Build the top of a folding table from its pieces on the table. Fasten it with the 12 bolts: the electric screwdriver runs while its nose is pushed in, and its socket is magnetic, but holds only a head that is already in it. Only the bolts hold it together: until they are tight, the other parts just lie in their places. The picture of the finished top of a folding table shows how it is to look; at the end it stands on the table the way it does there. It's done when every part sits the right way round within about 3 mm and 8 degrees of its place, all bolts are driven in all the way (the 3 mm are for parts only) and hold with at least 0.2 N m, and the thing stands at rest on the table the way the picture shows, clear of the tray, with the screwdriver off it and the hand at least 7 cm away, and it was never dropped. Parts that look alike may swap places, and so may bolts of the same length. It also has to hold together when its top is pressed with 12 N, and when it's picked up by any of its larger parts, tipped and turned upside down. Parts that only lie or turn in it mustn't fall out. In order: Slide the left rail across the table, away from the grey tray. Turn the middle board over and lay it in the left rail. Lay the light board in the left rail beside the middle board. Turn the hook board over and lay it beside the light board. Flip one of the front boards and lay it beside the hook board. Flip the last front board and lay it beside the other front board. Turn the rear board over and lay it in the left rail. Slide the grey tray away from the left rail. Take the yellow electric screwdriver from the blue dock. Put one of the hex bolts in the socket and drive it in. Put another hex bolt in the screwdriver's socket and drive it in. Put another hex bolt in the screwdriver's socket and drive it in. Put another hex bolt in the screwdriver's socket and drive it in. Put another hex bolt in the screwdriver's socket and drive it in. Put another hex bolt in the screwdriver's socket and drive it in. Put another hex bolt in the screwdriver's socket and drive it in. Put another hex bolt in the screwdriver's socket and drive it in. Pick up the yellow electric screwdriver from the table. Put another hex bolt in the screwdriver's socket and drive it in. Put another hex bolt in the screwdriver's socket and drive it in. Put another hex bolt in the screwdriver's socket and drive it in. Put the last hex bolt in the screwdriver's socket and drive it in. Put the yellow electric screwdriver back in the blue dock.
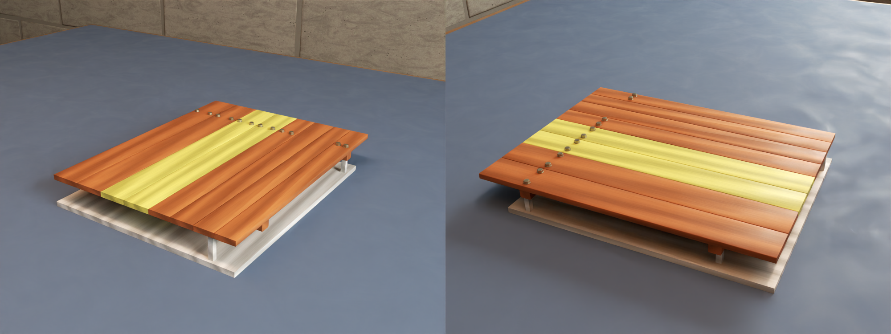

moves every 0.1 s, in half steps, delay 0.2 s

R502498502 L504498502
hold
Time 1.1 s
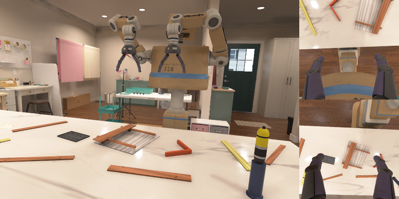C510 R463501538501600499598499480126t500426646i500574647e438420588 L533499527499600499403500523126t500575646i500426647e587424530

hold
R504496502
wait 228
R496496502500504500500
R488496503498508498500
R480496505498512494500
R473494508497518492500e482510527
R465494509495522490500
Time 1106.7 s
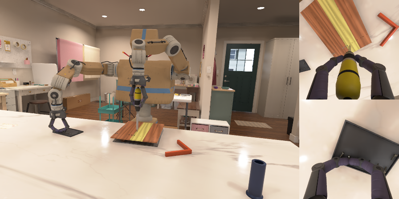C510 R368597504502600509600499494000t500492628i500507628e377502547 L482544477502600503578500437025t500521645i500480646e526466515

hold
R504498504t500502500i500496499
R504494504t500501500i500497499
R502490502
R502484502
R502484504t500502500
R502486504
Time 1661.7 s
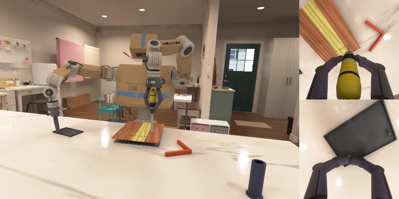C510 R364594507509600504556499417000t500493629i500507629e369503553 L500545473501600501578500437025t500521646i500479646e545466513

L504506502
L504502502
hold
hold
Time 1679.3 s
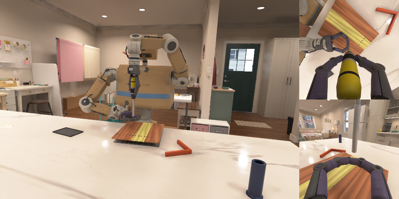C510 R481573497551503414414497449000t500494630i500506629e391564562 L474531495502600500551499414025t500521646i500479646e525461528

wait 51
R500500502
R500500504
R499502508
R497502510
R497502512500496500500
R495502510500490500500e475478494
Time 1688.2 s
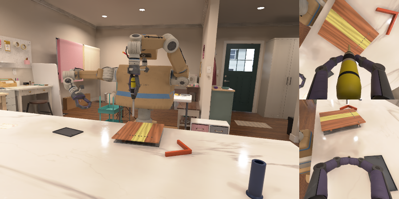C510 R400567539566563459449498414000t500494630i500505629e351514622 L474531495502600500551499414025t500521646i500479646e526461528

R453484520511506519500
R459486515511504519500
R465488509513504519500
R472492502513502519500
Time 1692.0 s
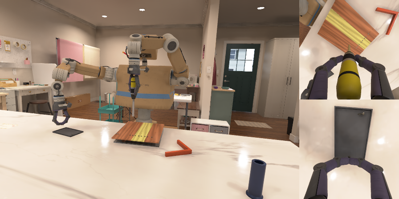C510 R368589517509600496462500408000t500494630i500505629e359498568 L474531495502600500551499414025t500521646i500479646e526460528

R502516502
R502512502t500500499i500500499
R502508502t500496500i500504501
R502504502t500494500i500506501
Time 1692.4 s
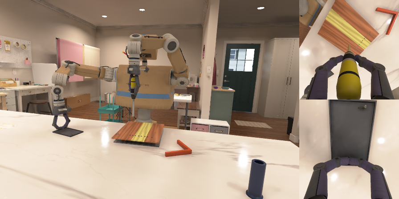C510 R368595517509600495460499408000t500494630i500505629e359502567 L474531495502600500551499414025t500521646i500479646e526460528

hold
hold
R504494502
R504490502
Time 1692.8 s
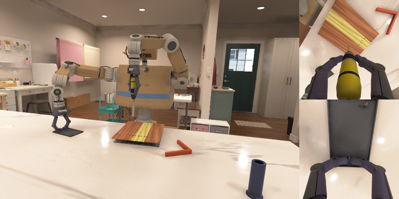C510 R368596517508600495460499408005t500488630i500510630e359503567 L474531495502600500551499414025t500521646i500479646e526460528

R502486502
R502480502
R502478502
R502480502
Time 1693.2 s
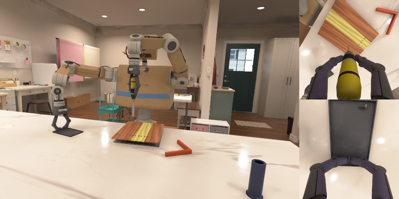C510 R368595517508600495460499408006t500488630i500511630e359502568 L474531495502600500551499414025t500521646i500479646e526461528

R502484502
hold
R502494502
hold
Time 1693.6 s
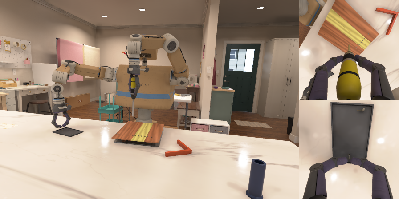C510 R368591517508600495460499408006t500488630i500511630e359501568 L474531495502600500551499414025t500521646i500479646e526461528

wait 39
R502498502500502500500
R500500504500504500500
R498504504500506500500
R498508504500506500500
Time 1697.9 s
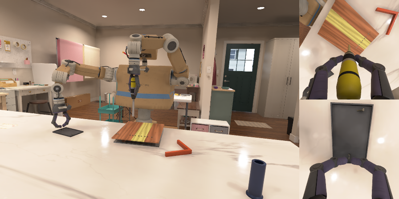C510 R368591517508600495460499409006t500488630i500511630e359501568 L474531495502600500551499414025t500521646i500479646e526461528

R498510504
R500512504500504502500
R500512502
R502508502
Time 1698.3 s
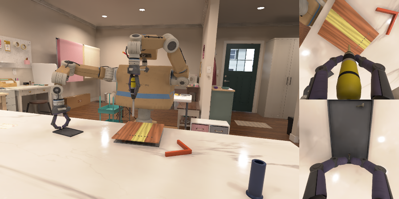C510 R367594518508600495456499410006t500488630i500511630e358502568 L474531495502600500551499414025t500521646i500479646e526461528

R502504502
R502502502
hold
Rt500501501i500499501
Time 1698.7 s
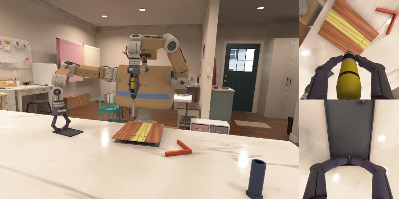C510 R367596518508600495455499411006t500488630i500511630e358503568 L474531495502600500551499414025t500521646i500479646e526461528

R502498502t500502500i500498499
R502500502t500504499i500495498
R502502502t500505498i500492496
R502502502t500504498
Rt500503499
hold
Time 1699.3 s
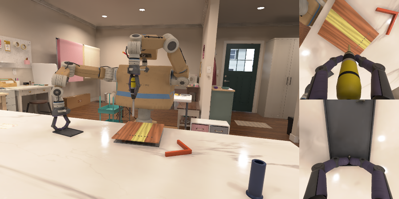C510 R367597518508600495455499411000t500492628i500507628e358504568 L474531495502600500551499414025t500521646i500479646e526461528

Ri500495498
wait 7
Ri500496498
R502498502t500501500i500498499
R502494502t500499500i500501500
Rt500498500i500502500
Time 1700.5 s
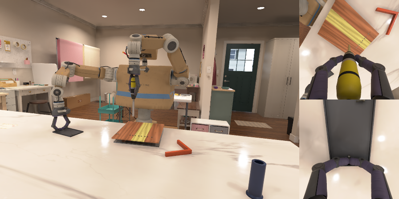C510 R367597518508600495455499411000t500492628i500507629e358504568 L475531495502600500551499414025t500521646i500479646e526461528

R502494502
Rt500498501i500502501
Ri500502501
Rt500498501
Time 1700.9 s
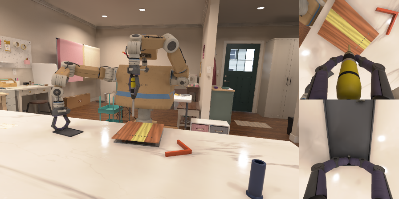C510 R367596518508600495455499411001t500491628i500508629e358504568 L474531495502600500551499414025t500521646i500479646e526461528

R504498502t500499501i500501501
R504500502t500501500i500498500
R502502502t500504499i500495498
Rt500504498i500493497
R502504502t500504498
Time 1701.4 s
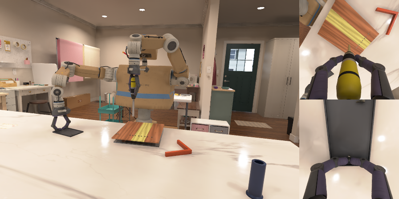C510 R367596518508600495455499411002t500490629i500509629e358504568 L475531495502600500551499414025t500521646i500479646e526460528

Rt500503499i500495498
hold
hold
hold
hold
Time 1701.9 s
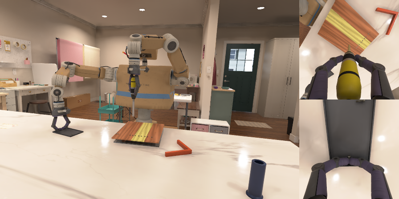C510 R367597518508600495455499411000t500492628i500506628e358504568 L475531495502600500551499414025t500521646i500479646e526461528

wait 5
R502500504i500496499
R502498504t500502500i500497499
R502492504
R502488502
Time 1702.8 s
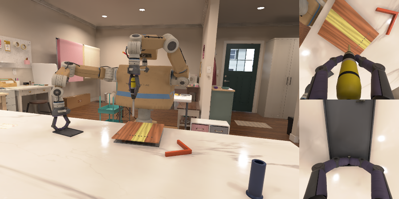C510 R367597518508600495455499411000t500492628i500506629e358504568 L474531495502600500551499414025t500521646i500479646e526461528

R502484502
R504484502t500502500
R504488502
hold
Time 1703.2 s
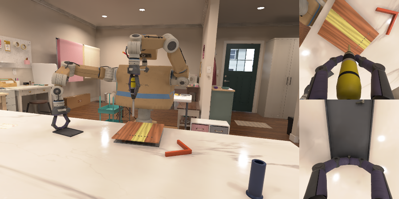C510 R367595518508600495455499411000t500493628i500506629e358503568 L474531495502600500551499414025t500521646i500479646e526461528

Ri500496498
hold
hold
hold
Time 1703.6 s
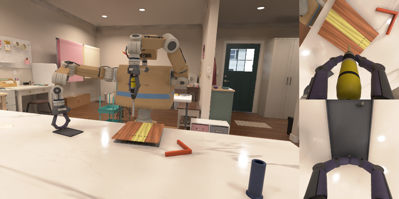C510 R367594518508600495455499411000t500493629i500507630e358503569 L474531495502600500551499414025t500521646i500479646e526460528

Rt500502499
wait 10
R502490502500498500500
R504480504500496500500
R508466505500490500500 L502496502
R514454505500486500500 Li500533484
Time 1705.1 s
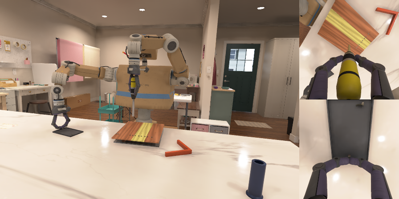C510 R367593518508600495456499410000t500493629i500507630e358502569 L474531495502600500551499414025t500521646i500479646e526461528

R525444510500482500500 L502496504
R535438513500476500500
R548440518500476500500
R560446524502476498500
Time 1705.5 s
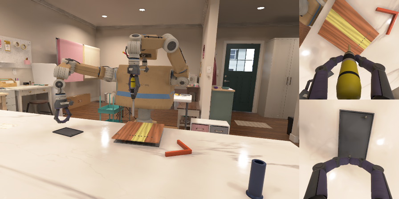C510 R370584519508600495467498406000t500493629i500507630e358498570 L474531495502600500551499414025t500521646i500479646e526461528

R553454532502484496500e501468514
R539456539499496490500
R518460549495512484500e479490562
R496464556495524480500
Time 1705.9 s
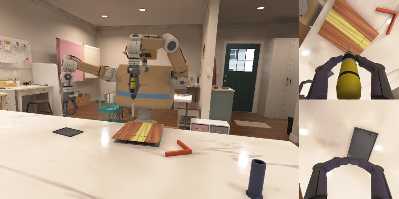C510 R381573524511599496480498402000t500493629i500507630e358492573 L474531495502600500551499414025t500521646i500479646e526460528

R482466559492532477500
R474470556492536475500
R476476550490532475500
R483482543488526477500
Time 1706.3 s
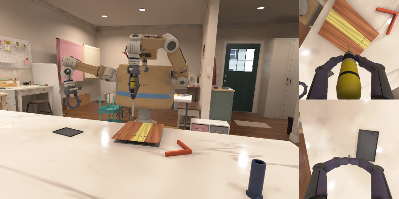C510 R380566536524596487462497408000t500493629i500507630e352494591 L474531496502600500551499414025t500521646i500479646e526460528

R495488535488518479500
R502490528491514481500
R509494519489508481500
R515498515489504483500
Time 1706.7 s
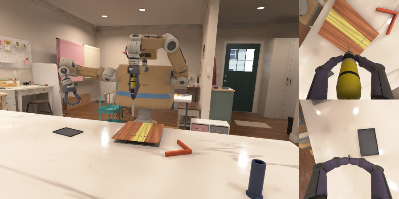C510 R377563544537589474446498416000t500493629i500507630e349506611 L474531496502600500551499414025t500521646i500479646e526460528

R523500506489502483500
R530502500489498483500
R538504495489496483500
R543506489489496485500
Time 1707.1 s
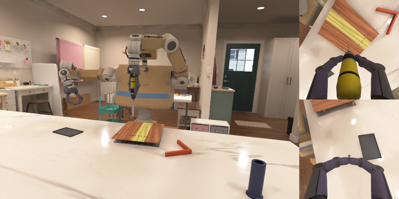C510 R381563546547581465443498418000t500493629i500507630e350514620 L474531495502600500551499414025t500521646i500479646e526460528

R547508484489494485500
R553510480489494483500
R556510476489494483500
R560510473489492483500
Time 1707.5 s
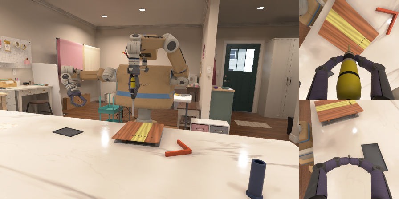C510 R390566543558572462446498416000t500493629i500506630e351517623 L474531495502600500551499414025t500521646i500479646e526460528

R564510469487492483500
R564510467489494483500
R568512467489496483500
R568512465489496485500i500496497e492490444
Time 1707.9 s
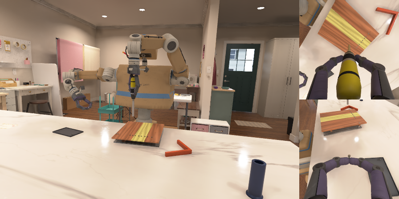C510 R403569536568561460451498413000t500493629i500506630e350515619 L474531495502600500551499414025t500521646i500479646e526460528

R569512463489496485500e493502436
R571512461491496483500 Le498500498
R573510460491498483500e500512426
R573510460489500485500i500496498 Le498498496
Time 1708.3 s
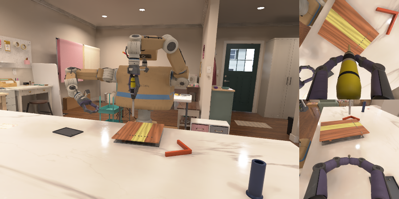C510 R416571529575552459454498411000t500493629i500506629e348513607 L474531495502600500551499414025t500521646i500479646e525462529

R573512462491502485500e511536429
R573506462489502485500
R574514464491504485500
R569508463491506485500
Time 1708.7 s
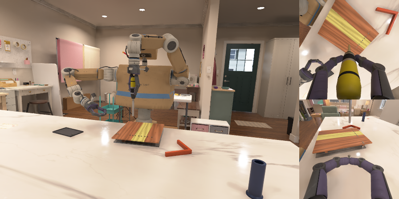C510 R434574519582539457454498411000t500493629i500506630e350515591 L474531495502600500551499414025t500521646i500479646e526460528

R568506465491506487500
R566506467491508487500
R564506469493510488500e534542447
R562504469493510488500
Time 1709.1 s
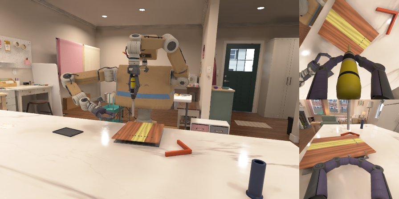C510 R448576511584527453452497413000t500493629i500506630e354524577 L474531495502600500551499414025t500521646i500479646e526461528

R560502471491512489500
R556502474491514491500
R553500478493514490500
R551498482493516492500
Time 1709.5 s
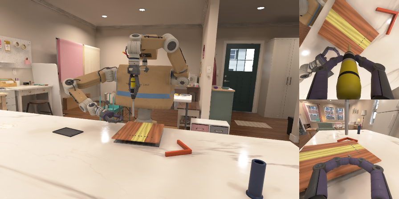C510 R461578505582517446445498416000t500493629i500506630e362534568 L474531495502600500551499414025t500521646i500479646e526460528

R545496487493518492500e540542477
R541496489493518492500
R537496491494520494500
R534494495496520496500
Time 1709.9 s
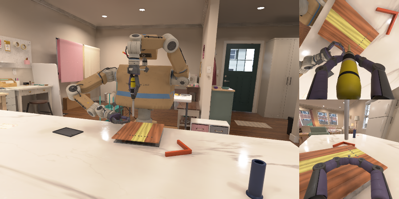C510 R471577500576509436436498423000t500493629i500506629e370543563 L474531495502600500551499414025t500521646i500479646e526460528

R528490500496522496500
R524488502496524496500
R518490505496524498500i500496498
R517488507498522498500
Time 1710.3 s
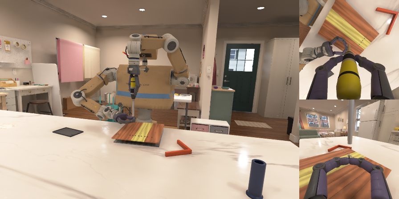C510 R477576499566505425425498434000t500493629i500506629e378553561 L474531495502600500551499414025t500521646i500479646e526460528

R512488505498520498500
R510488501498516500500t500502499
R510488499500510500500
R510488495500506500500
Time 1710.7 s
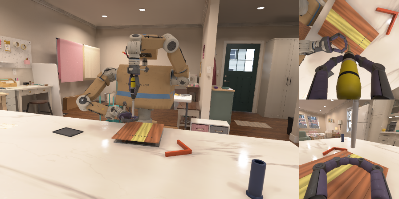C510 R479575499555503417417498445000t500493629i500505630e386562564 L474531496502600500551499414025t500521646i500479646e525461528

R508492493
R506494494
hold
R502496500
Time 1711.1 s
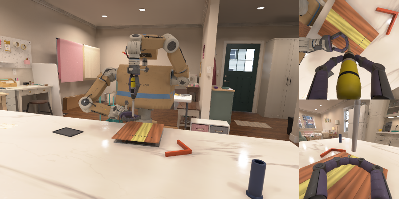C510 R481573498551503414414498449000t500493629i500505630e390564563 L474531495502600500551499414025t500521646i500479646e525461528

hold
hold
R502498502
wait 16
Ri500496497
hold
hold
hold
hold
hold
hold
hold
hold
hold
hold
hold
hold
hold
R500496500 L502496502498506500500
R498494498 L502496502498516500500
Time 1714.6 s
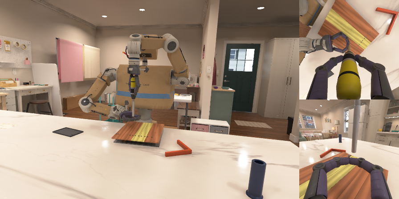C510 R481573497551503414414498449000t500493629i500505630e391564563 L474531495502600500551499414025t500521646i500479646e526461528

R494492496e493490490 L502496502500524500500
R494490496 L502498502500528500500
R496492498 L502498502500524502500
R498492500 L504496504500518502500
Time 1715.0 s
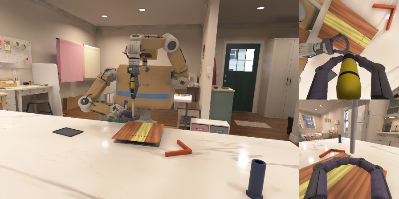C510 R480572496551503414414497449000t500493629i500505630e390563562 L474531496502600499540499408025t500521646i500479646e526460529

R498494500 L504496504500510500500
L502496502
hold
R502496502
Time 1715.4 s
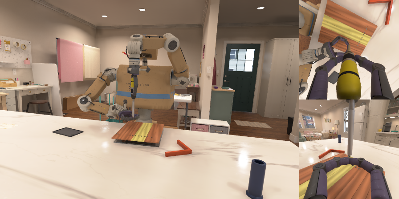C510 R479571496551503414414498449000t500493629i500505630e389562562 L475531496502600499529499404025t500521646i500479646e527460529

hold
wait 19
L504498504
L504500504
hold
